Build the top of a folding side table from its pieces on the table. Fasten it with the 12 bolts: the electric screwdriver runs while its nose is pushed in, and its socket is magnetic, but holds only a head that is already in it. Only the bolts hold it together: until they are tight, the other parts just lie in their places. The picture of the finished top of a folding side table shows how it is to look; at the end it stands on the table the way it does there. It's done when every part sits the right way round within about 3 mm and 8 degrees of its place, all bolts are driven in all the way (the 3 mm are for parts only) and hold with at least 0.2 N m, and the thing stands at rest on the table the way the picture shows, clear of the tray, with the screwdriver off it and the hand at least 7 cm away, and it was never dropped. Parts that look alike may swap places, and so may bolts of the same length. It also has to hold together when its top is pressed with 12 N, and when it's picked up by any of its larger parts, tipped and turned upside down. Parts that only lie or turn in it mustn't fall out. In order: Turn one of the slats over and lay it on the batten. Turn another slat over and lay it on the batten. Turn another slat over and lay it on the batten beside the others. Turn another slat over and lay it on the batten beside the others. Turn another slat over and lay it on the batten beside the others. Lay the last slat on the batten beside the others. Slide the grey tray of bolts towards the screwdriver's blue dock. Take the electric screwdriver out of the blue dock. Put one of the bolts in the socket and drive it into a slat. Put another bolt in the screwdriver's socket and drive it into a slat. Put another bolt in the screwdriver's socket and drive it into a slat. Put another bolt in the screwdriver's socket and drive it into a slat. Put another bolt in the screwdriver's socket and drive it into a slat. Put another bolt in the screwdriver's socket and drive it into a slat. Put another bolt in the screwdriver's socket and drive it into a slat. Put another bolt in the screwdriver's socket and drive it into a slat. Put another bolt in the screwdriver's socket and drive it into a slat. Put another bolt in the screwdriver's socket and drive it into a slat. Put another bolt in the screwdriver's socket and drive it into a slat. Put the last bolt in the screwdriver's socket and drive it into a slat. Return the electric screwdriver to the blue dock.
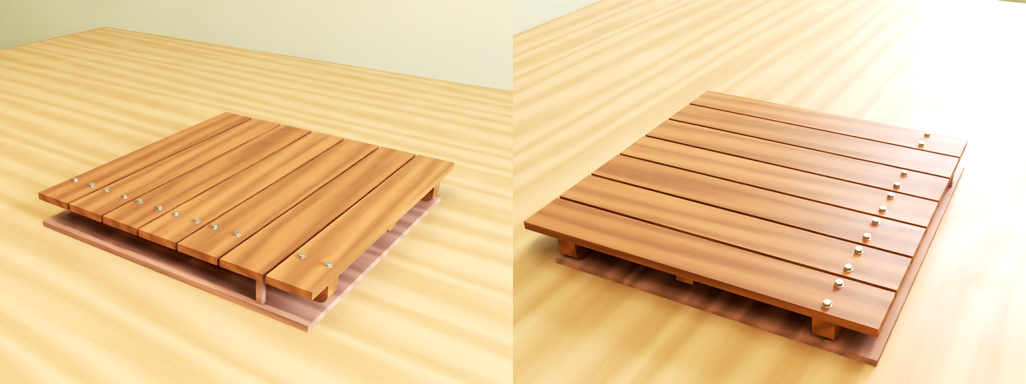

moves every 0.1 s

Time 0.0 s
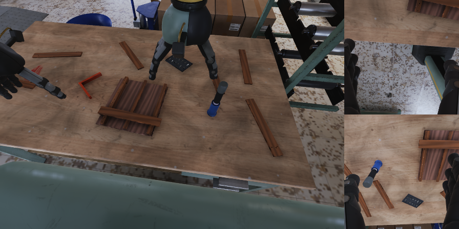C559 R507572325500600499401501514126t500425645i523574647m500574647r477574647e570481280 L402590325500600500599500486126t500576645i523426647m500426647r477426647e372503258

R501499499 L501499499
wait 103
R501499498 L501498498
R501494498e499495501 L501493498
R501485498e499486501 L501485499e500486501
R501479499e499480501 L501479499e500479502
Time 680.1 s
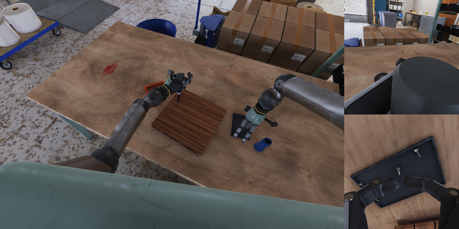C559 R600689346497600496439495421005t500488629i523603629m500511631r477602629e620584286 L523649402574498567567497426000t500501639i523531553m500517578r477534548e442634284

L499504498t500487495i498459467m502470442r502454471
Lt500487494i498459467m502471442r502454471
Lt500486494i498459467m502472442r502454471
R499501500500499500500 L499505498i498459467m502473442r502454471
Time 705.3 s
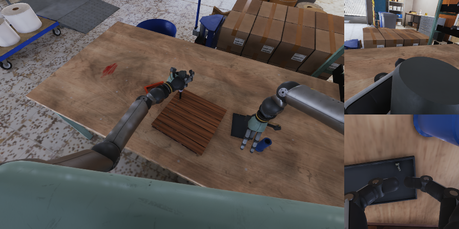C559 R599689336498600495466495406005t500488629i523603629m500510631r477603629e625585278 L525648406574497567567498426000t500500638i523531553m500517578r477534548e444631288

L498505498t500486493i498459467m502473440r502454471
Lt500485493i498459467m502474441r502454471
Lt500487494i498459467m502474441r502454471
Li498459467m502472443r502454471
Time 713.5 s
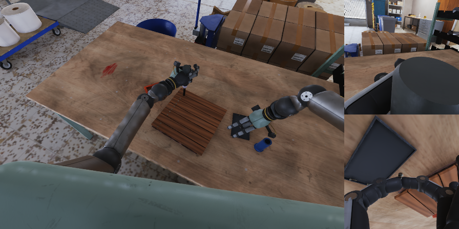C559 R589677341468593515413477457000t500492628i523583643m500506630r477583643e633585264 L530634401574495567567498426000t500499638i523531553m500517578r477534548e445634283

R482490507497533521500r500502499 L516484485t500487494i498459467m502472440r502454471
R482490506495532522500 L516484484t500486494i498459467m502473440r502454471
R482490506493532523500 L516483484i498459467m502471443r502454471
R482490507491531524500 L515484484t500485493i498459467m502471442r502454471
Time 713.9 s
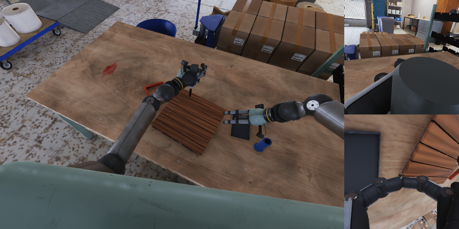C559 R581673345449581528416446504000t500492628i523584642m500506630r477585642e635588257 L537628394574495567567498426000t500499638i523531553m500517578r477534548e448635279

R482490507489530525500 L516483484i498459467m502473440r502454471
R482490507488528526500 L516483484t500489495i498459467m502471443r502454471
R483490507487526527500 L516483484t500495498i498459467m502471442r502454471
R482491507486525528500 L517483484t500496498i498459467m502473440r502454471
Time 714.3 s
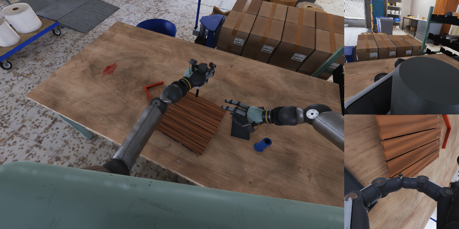C559 R574668349434564538453424545000t500492628i523584642m500506630r477585642e634593251 L545621388574495567567498426000t500500638i523531553m500517578r477534548e453636275

R482491507484524529500 L517483485i498459467m502471443r502454471
R481491506483521529500 L515484486t500491496i498459467m502472443r502454471
R481490507483519530500 L513486486t500489496i498459467m502472443r502454471
R481491507482517531500 L512486487t500488495i498459467m502472440r502454471e506499498
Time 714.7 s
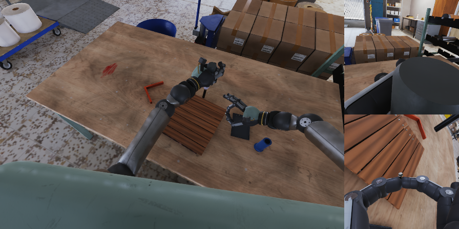C559 R566664352423543547505430572000t500492628i523584642m500506630r477585642e629602248 L552615382574495567567498426000t500501638i523531553m500517578r477534548e457637271

R481491507480515531500 L512487488t500488495i498459467m502473440r502454471
R481491507479513532500 L511488489t500487494i498459467m502474441r502454471
R481490507480511532500 L510490489t500486494i498459467m502472443r502454471
R483491507481508530500 L508490490t500486494i498459467m502472440r502454471e502500501
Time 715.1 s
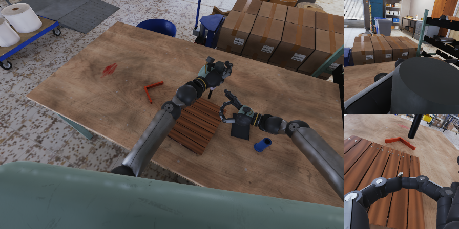C559 R558660356417519552544467584000t500492628i523584642m500506630r477585642e621613247 L557611378574495567567498426000t500499638i523531553m500517578r477534548e460636270

R483492507483506527500 L506493492t500486494i498459467m502471443r502454471
R482493508485504523500t500503498 L504498494t500485493i498459467m502474441r502454471e496500505
R481496508490502516500 L503501495t500487494i498459468m502472443r502454471
R482498509496501507500 L500503498t500487494i498459468m502473443r502454471
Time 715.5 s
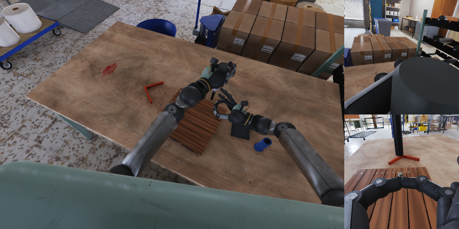C559 R551658360416504553553499585000t500492628i523584642m500505630r477585642e612620249 L559610376574495567567498426000t500499638i523531553m500517578r477534548e459636271

R485499508499500502500 L499503499t500486494i498459468m502474441r502454471
R490499505 L499502499t500486493i498459468m502472443r502454471
R494499502 Lt500485493i498459468m502473443r502454471
R497499500 Li498459468m502474441r502454471
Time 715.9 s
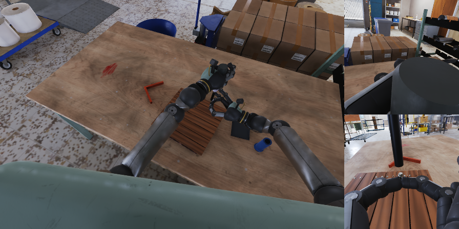C559 R547658362415503553553499585000t500492628i523584642m500505630r477585642e609622252 L559612376574495567567498426000t500498637i523531553m500517577r477534548e459637270

Lt500484492i498459468m502472443r502454471
Lt500494497i498459468m502472443r502454471
Lt500496499i498459468m502473443r502454471
Lt500497499i498459468m502473443r502454471
Lt500493497i498459468m502474441r502454471
Lt500491496i498459468m502471442r502454471
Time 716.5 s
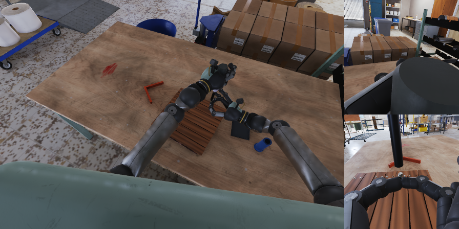C559 R547658362415503553553499585000t500492628i523584642m500505630r477585642e609622252 L559612376574495567567498426000t500501638i523531553m500517578r477534548e459637270

Lt500489496i498459468m502472440r502454471
Lt500489496i498459468m502474441r502454471
Lt500488495i498459468m502470442r502454471
Lt500487495i498459468m502471442r502454471
Lt500487494i498459468m502472443r502454471
Lt500486494i498459468m502473443r502454471
Lt500486493i498459468m502474441r502454471
Lt500485493i498459468m502471442r502454471
Lt500487494i498459468m502471442r502454471
Lt500487494i498459468m502473440r502454471
Lt500486494i498459468m502471443r502454471
L500501498499503501500t500486493i498459468m502471442r502454471
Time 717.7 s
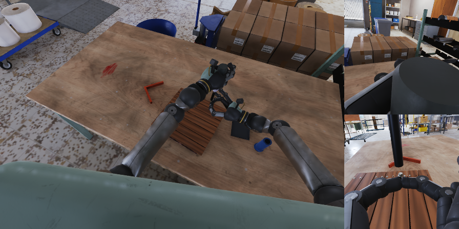C559 R547658362415503553553499585000t500492628i523584642m500505630r477585642e609622252 L559612376575495566566498425000t500499638i523531553m500517578r477534548e459637270

L502504496499508501500t500485493i498459468m502473440r502454471
L502506496500511500500i498459468m502471443r502454471
L503505495500512500500t500484493i498459468m502471442r502454471
L502504496499509500500t500493497i498459468m502473440r502454471
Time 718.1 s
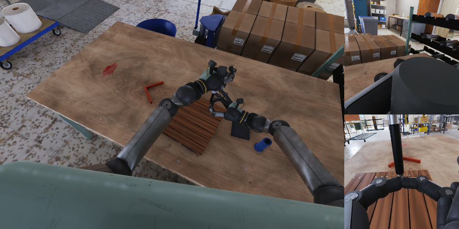C559 R547658362415503553553499585000t500492628i523584642m500505630r477585642e609622252 L561615374583495556556498417000t500498637i523531553m500517577r477534548e455636275

Rm500497499 L501503497t500496498i498459468m502473440r502454471
Lt500497499i498459468m502473440r502454471
L500500497i498459468m502471443r502454471
L500499498500500501500t500494498i498459468m502472443r502454471
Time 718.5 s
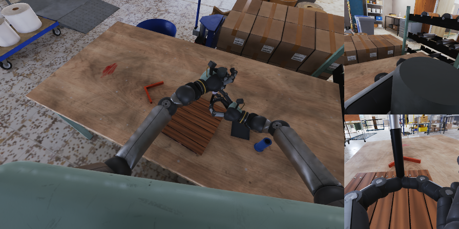C559 R547658362415503553553499585000t500492629i523584642m500506631r477585642e609622252 L562616373585495553553498415000t500502639i523531553m500517577r477534548e454635277

L500499500t500492497i498459468m502472443r502454471
L498499501t500491496i498459468m502472440r502454471
Rt500504497m500496498 L496499501t500490496i498459468m502472440r502454471
Ri500499501m500495498r500498501 L496499500t500489495i498459468m502473441r502454471
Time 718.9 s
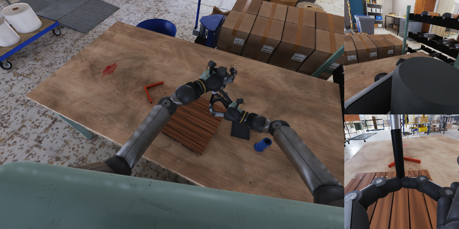C559 R547658362415503553553499585000t500492629i523584642m500506631r477585642e609622252 L562616374585495553553498415000t500502639i523531553m500517578r477534548e454635277

Ri500497502r500496502 L497499498t500488495i498459468m502470442r502454471
Ri500496502r500496502 L499498497t500487495i498459468m502471442r502454471
Rr500496502 L501498497t500487495i498459468m502471443r502454471
Rr500496502 L501499499t500487494i498459468m502472443r502454471
